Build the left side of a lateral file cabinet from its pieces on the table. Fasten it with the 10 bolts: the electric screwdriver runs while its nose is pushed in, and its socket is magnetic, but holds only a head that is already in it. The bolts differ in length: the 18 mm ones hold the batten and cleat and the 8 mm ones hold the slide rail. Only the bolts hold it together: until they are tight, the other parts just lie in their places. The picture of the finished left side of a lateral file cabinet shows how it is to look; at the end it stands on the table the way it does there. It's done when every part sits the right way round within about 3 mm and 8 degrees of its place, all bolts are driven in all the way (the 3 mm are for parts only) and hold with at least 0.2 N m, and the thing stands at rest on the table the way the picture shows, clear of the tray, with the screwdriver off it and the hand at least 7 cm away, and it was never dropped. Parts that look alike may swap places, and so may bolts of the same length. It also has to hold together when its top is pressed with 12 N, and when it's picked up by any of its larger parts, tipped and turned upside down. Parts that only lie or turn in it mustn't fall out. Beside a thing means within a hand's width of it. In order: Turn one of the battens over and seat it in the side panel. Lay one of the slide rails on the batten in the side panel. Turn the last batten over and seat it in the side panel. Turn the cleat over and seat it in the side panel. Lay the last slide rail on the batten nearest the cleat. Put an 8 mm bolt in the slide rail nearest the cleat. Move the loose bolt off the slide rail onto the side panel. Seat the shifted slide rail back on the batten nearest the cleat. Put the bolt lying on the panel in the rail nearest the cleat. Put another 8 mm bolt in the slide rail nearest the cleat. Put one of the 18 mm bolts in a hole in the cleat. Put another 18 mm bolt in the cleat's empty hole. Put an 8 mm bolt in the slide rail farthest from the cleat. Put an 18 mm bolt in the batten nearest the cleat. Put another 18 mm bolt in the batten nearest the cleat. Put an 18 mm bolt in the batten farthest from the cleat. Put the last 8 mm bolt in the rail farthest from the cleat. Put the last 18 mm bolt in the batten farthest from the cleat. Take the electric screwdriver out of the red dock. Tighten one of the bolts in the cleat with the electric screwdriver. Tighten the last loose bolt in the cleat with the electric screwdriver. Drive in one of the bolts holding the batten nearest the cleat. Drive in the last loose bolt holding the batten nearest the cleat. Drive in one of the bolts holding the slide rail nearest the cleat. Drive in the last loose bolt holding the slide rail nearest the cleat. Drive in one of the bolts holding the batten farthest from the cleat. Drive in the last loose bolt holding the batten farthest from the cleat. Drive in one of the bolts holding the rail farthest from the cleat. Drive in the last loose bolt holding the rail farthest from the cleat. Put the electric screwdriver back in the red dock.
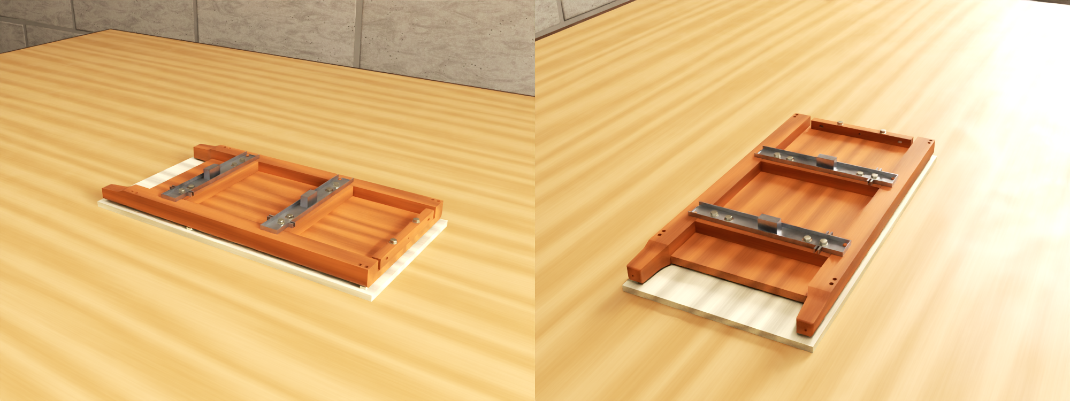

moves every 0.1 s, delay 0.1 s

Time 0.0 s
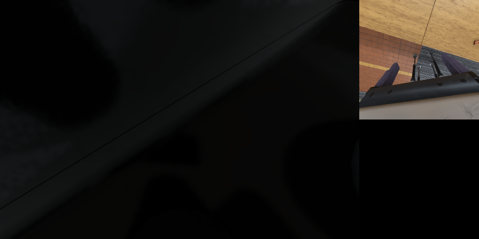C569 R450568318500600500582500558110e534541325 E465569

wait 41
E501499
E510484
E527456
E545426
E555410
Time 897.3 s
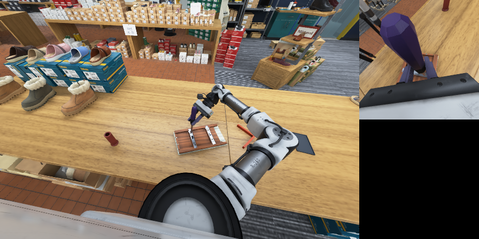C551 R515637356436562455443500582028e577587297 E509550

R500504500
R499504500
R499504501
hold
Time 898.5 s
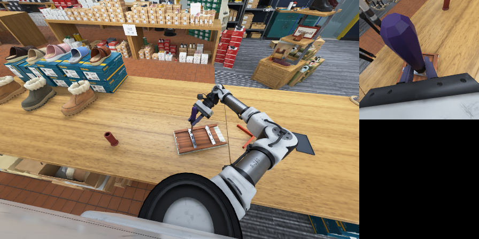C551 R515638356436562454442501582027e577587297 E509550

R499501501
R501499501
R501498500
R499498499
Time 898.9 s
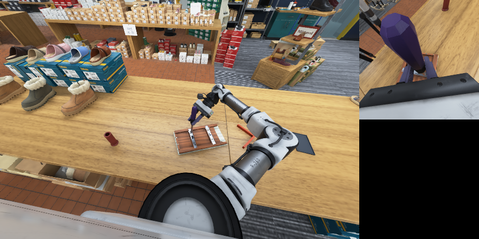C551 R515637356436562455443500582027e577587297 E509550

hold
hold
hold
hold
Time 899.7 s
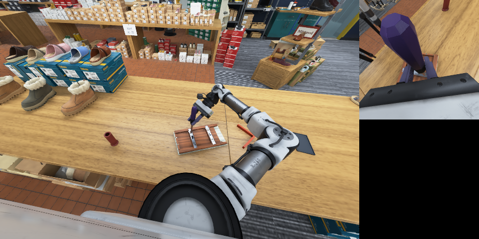C551 R515637356436562455443500582027e578587297 E509550

hold
R500501500
R500502500
R500503500
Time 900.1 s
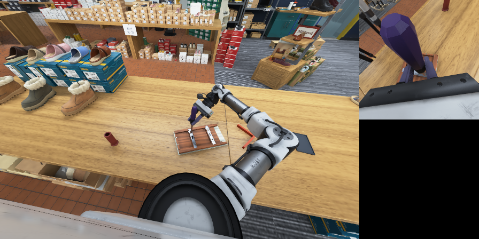C551 R515637356436562455443500582027e577587297 E509550

R500504500
hold
R500504500
hold
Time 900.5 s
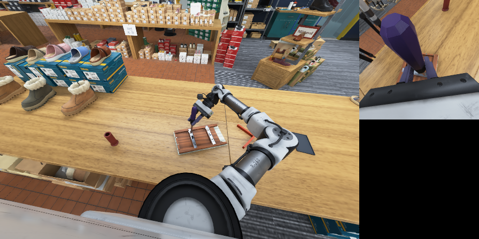C551 R515637356436562455442500582027e577587297 E509550

R500504500
hold
R500503501
hold
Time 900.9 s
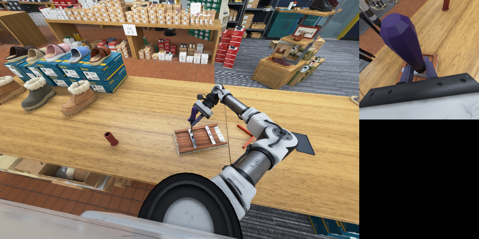C551 R515638356436562455443500582027e577587297 E509550

hold
hold
hold
hold
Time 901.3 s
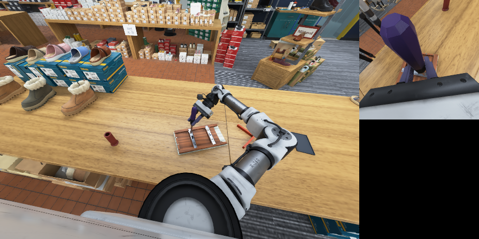C551 R515638356436562455442500582027e577587297 E509550

hold
hold
R500504500
hold
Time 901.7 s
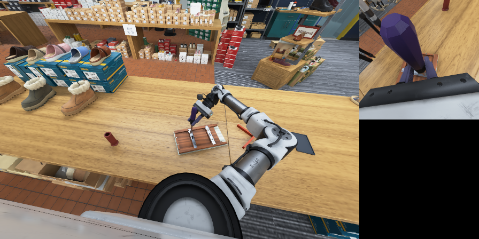C551 R515638356436562455442500582027e577587297 E509550

R501504500
R501504500
R500504500
hold
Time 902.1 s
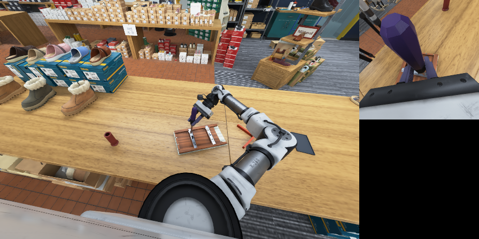C551 R515638356436562455442500582027e577588297 E509550

hold
hold
hold
hold
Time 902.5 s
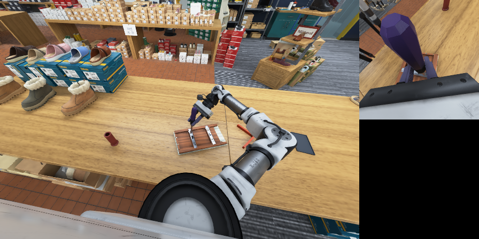C551 R515638356436562455442500582027e577588297 E509550

hold
R500504500
hold
hold
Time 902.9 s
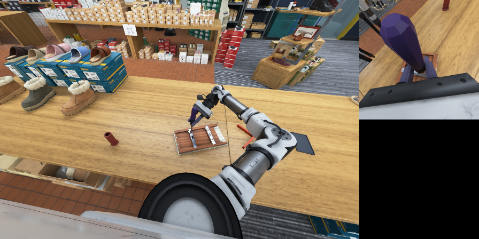C551 R515639356436562455442500582027e577588297 E509550

hold
hold
hold
hold
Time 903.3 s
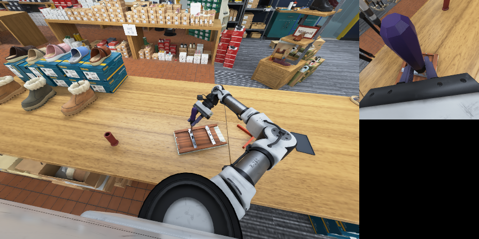C551 R515639356436562455442500582027e577588297 E509550

R500504500
hold
hold
hold
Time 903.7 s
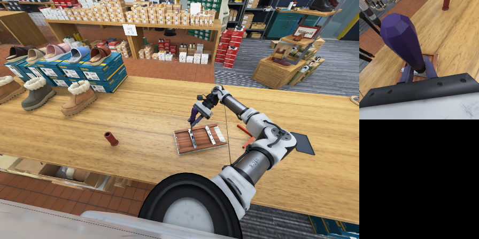C551 R515639356436562455442500582027e577588297 E509550

hold
hold
hold
hold
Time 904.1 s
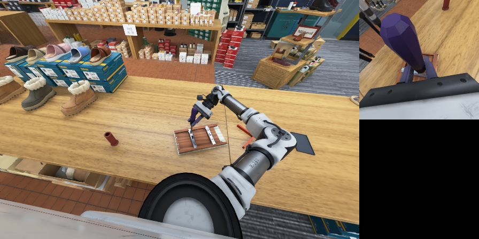C551 R515639356436562455442500582027e577588297 E509550

hold
R500504500
hold
hold
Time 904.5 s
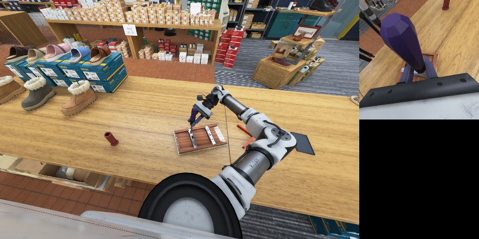C551 R515639356436562455442500582027e577588297 E509550

R499503500
hold
hold
R500503499
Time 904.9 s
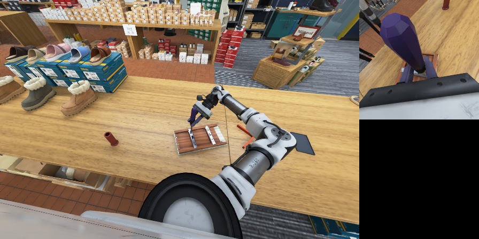C551 R515639356436562455442500582027e577588297 E509550

hold
hold
R500503500
hold
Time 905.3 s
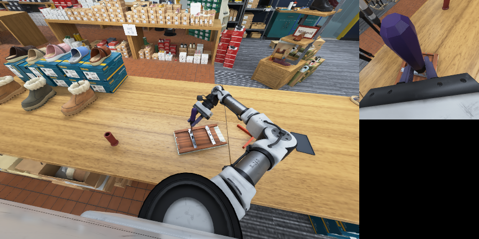C551 R515639356436562455442500582027e577588297 E509550

hold
hold
hold
hold
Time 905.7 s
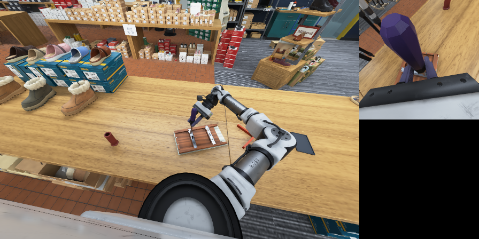C551 R515640356436562455442500581027e577588297 E509550

R500503500
hold
R500502500
R500500500
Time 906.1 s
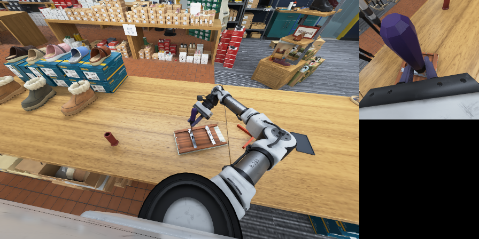C551 R515640356436562455442500582027e577588297 E509550

hold
R500500500
R500500500
hold
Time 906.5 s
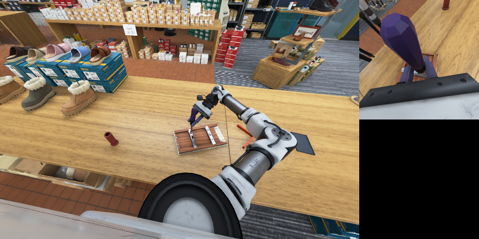C551 R515639356436562455442500582027e577588297 E509550

hold
hold
hold
hold
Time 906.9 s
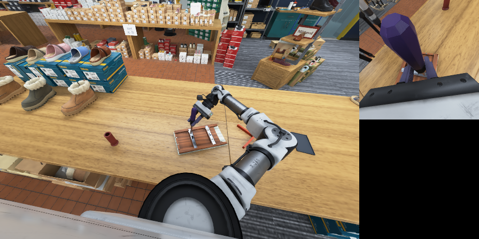C551 R515639356436562455442500582027e577588297 E509550

hold
hold
hold
hold
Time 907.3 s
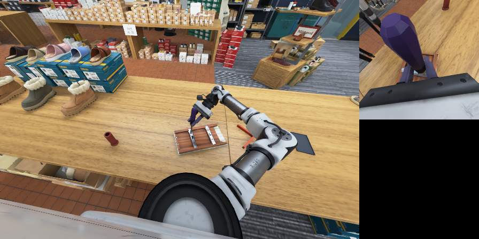C551 R515639356436562455442500582027e577588297 E509550

hold
hold
hold
hold
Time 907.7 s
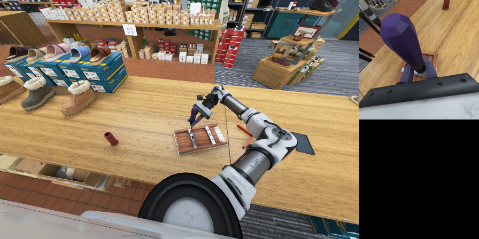C551 R515639356436562455442500582027e577588297 E509550

hold
hold
hold
hold
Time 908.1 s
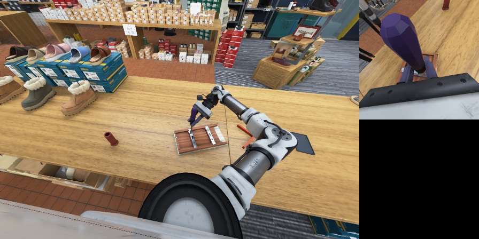C551 R515639356436562455442500582027e577588297 E509550

hold
hold
hold
hold
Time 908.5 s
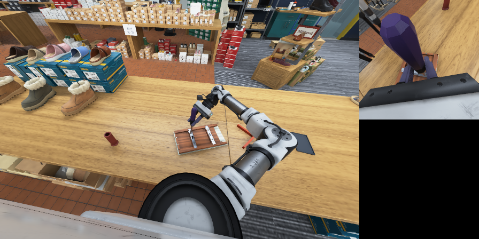C551 R515639356436562455442500582027e577588297 E509550

hold
hold
hold
hold
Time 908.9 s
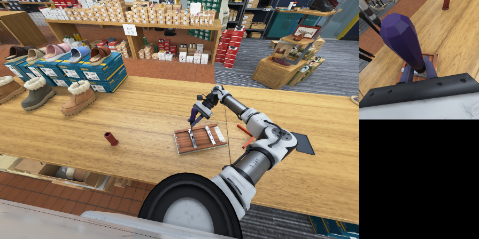C551 R515639356436562455442500582027e577588297 E509550

hold
hold
hold
hold
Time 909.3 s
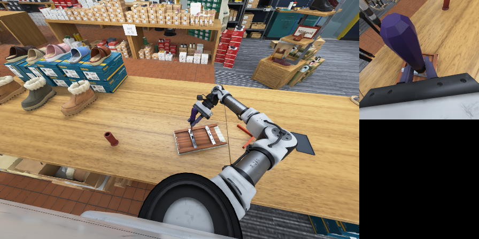C551 R515639356436562455442500582027e577588297 E509550

hold
hold
hold
hold
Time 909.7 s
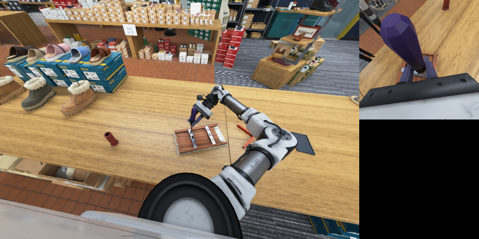C551 R515639356436562455442500582027e577588297 E509550

hold
hold
hold
hold
